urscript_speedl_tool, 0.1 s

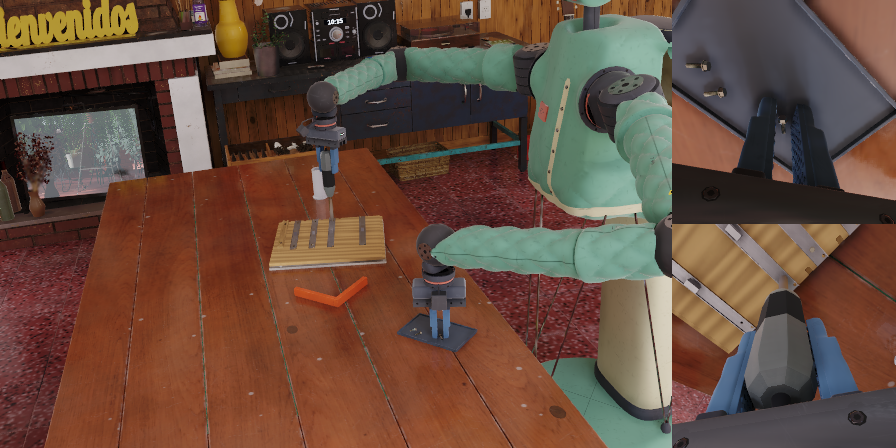R -80 714 2090, -1 100 0, -83 0 56, 34. L 156 884 1435, 0 100 0, 99 0 -12, 13. Camera 1659, -3 39 92, 100 8 0

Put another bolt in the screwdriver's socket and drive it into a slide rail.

speedl(in_tool([0.000, 0.000, 0.000, 0.00, 0.00, 0.00]), a=5) # right
rq_move(255) # right
speedl(in_tool([-0.014, -0.001, 0.000, 0.00, 0.00, 0.00]), a=5) # left
rq_move(206) # left
